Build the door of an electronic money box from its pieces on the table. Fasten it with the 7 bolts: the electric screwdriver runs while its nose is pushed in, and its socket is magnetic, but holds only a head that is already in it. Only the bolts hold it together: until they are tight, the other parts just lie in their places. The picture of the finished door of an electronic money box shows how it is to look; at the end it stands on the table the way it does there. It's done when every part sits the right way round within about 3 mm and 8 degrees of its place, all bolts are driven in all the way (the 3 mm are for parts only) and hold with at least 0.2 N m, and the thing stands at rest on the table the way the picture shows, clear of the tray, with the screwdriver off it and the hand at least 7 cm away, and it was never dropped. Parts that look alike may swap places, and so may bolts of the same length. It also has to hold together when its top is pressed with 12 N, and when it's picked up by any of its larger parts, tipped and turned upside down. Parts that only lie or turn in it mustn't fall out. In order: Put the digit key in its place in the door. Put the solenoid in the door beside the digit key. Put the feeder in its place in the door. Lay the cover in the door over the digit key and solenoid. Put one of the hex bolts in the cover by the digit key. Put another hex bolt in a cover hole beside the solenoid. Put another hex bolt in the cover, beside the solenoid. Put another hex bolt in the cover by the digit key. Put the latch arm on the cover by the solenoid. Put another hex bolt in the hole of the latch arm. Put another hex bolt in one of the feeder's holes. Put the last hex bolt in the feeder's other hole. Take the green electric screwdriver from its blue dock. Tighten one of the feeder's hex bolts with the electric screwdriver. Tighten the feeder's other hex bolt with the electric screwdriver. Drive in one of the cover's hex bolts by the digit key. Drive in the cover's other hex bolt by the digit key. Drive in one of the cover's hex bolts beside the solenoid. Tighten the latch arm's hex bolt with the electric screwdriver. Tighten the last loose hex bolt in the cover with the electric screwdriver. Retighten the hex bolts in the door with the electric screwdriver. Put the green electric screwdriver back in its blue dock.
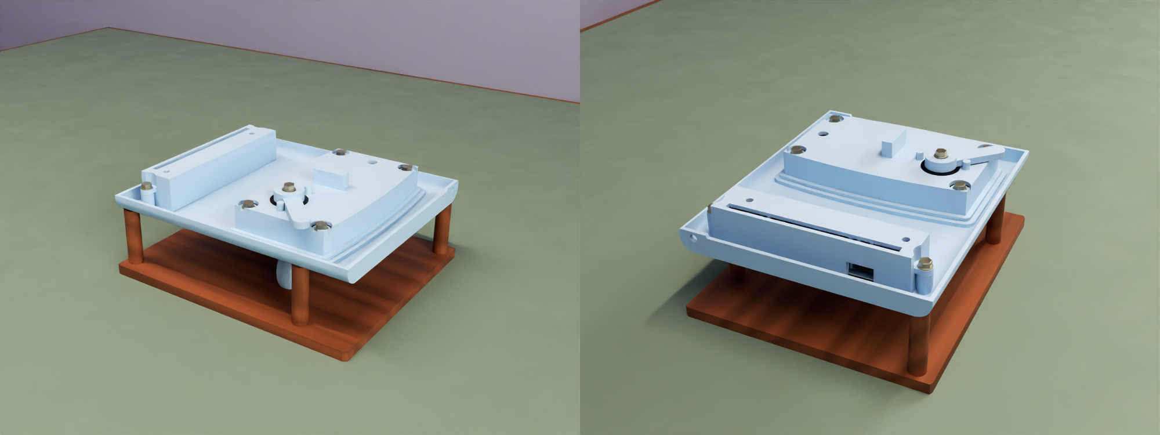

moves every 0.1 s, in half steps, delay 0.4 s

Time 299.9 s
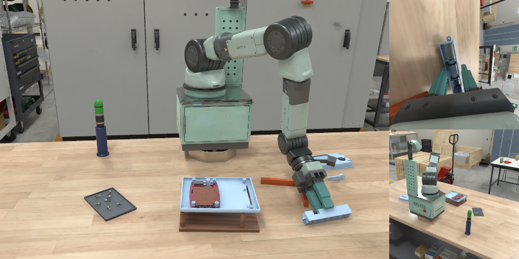C521 R592636458523554419515416448035e564524496

R493482505506522503500
R492482501510528501500
R492484499512534501500
R492486497512536501500
R494488499512538499500
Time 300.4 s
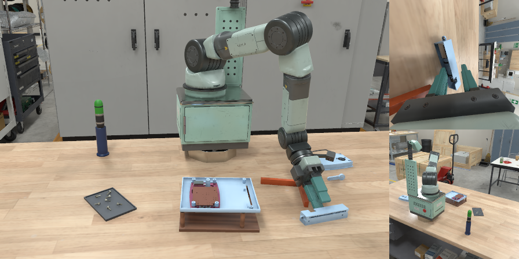C521 R590633461519556419513417446035e565521498

R492488499512538499500
R494488499512538499500
R496488498510538497500
R498488498510540497500
R496490500512538497500
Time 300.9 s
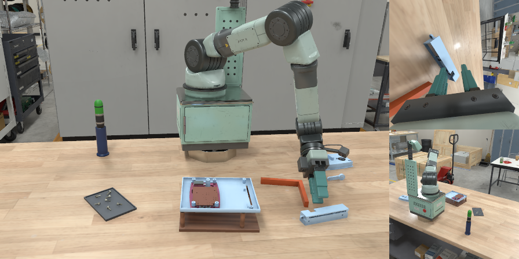C521 R588629461495563423496423437035e565515501

R496492502513538495500
R494492501511538493500
R496494502509538493500
R496496500509538493500
R498498502509538493500
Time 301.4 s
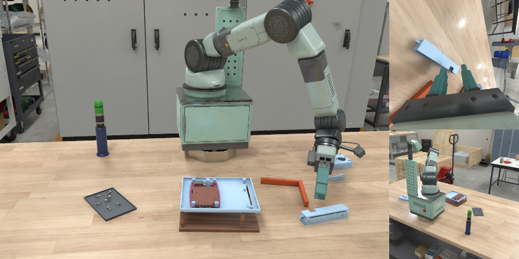C521 R588626461472571435472430435035e564513501

R500498502509538493500
R500496502509538493500
R500496500509538491500
R500498500507538491500
R500498500505538489500
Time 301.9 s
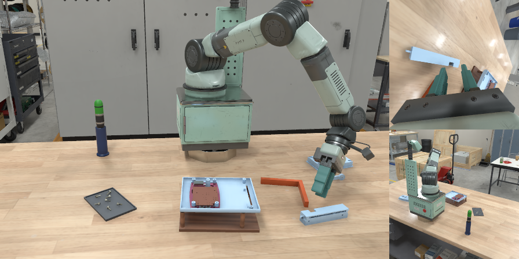C521 R587625461458578454446438443035e561515498

R500498502505538489500
R500498500505538489505
R502498500503538488500
R504500500503538488500
R502502500503538488500
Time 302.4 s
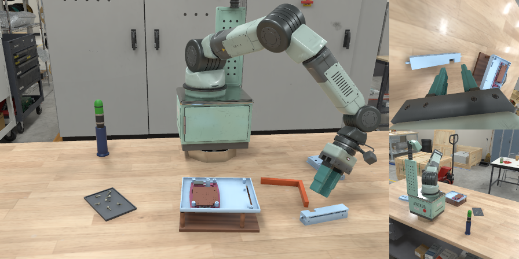C521 R587624462453585476425447461035e558518494

R502504500501538488500
R504504500499538488500
R504504500499538488505
R504502498499538488500
R504502498499538488500
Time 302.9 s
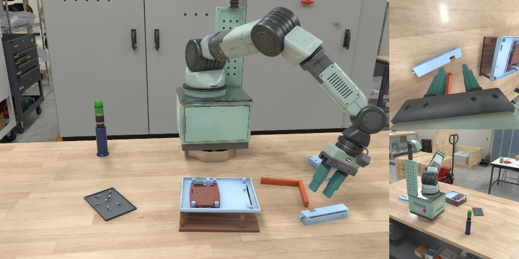C521 R587624462457590494411456488040e554520491

R504504498497538488500
R504506498497538488504
R504506498495538489500
R504506498495538489500
R506506499495538489500
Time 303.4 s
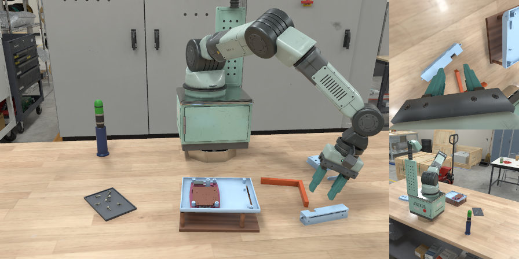C521 R588624462467594507408466519045e549521489

R504506496493538489500
R506508497493538489500
R506508497493538489504
R507508495491538491500
R505508494491538493500
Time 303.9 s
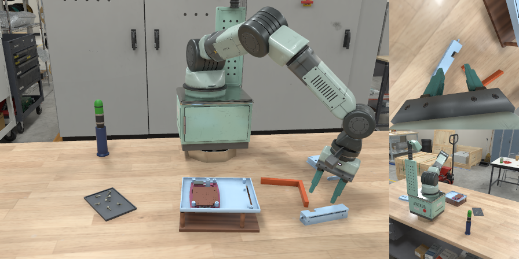C521 R589626461480597512417476551049e545520487

R503508492491538493500
R503508492491538493497
R501508494491536493500
R500508496490534495500
R501506494490528497500
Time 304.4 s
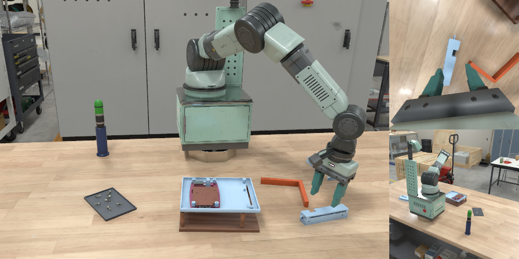C521 R591628460492599509441488580053e542517487

R502504496492522497500
R502504496494516497500
R500502498498510498500
hold
hold
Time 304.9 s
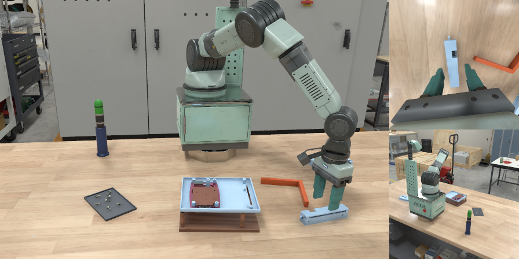C521 R591630459498600503464497593050e543514489

hold
hold
hold
hold
hold
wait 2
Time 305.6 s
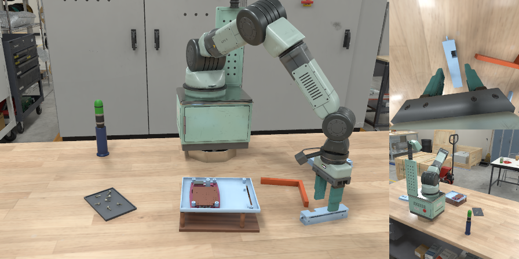C521 R591630458500600501472499596050e544513489

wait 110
R502500498
R502498498
hold
hold
R500498500498500502500
hold
R502498500500498500500
hold
hold
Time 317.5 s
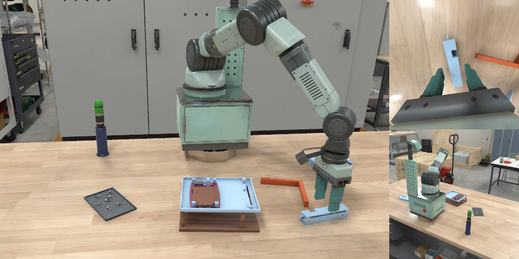C521 R591630458500600500472500596050e544513489

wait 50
R500502500500500500494
R500508500
R498514500500500500492
R498520500
R498524500
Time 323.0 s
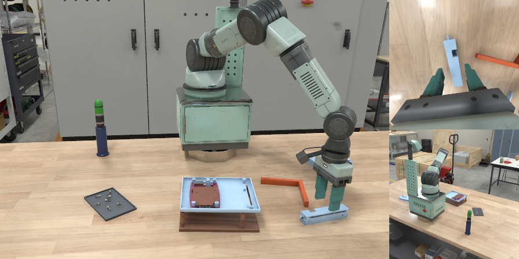C521 R592630458500600500471500596050e544513489

R500522502
R500516500
R502512500
hold
R500504502
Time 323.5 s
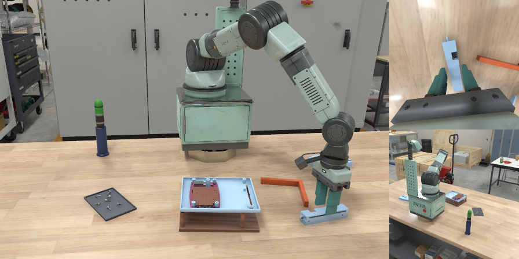C521 R591635458500600500471500596037e545516488

R500502500500500500463
hold
hold
hold
hold
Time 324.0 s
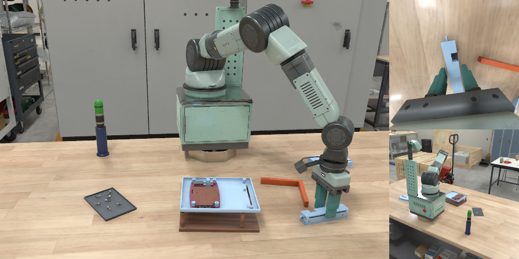C521 R591637458500600500471500596037e546518488

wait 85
R500496500
R498488500
R498478500498498500500
R500472500496496500500
R502474498490490497500
R500482498485484494500
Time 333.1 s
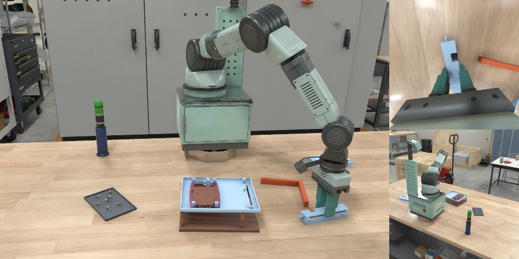C521 R591636458500600500471500596027e546518488

R496492496481478492500
R495498493477474489500
R495502493475472487500
R498504496475472487500
R498506498477472485500
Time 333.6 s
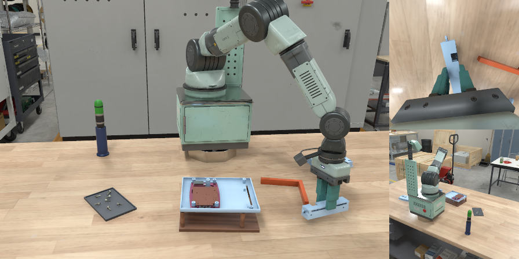C521 R591631458503600492463508592027e546511491

R500506500479472486500
R498504502482472484500
R502500500480472482500
R500500498480472480500
R502502498480472480500
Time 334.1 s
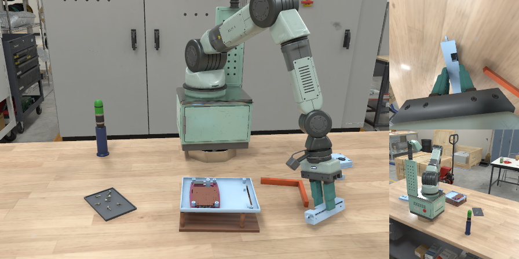C521 R590632456519595474444532577027e553504498

R500502498482472480500
R502502500482472478500
R498502502484472476500
R498502504486472476500
R498502504487470474500e484540464
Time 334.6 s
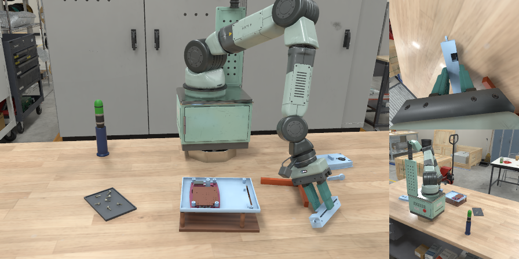C521 R591633457541585466434553554027e571508510

R500502504489472475500
R502500504491472475500
R502500504493474475500
R500504504494480479500
R500508504496486485500
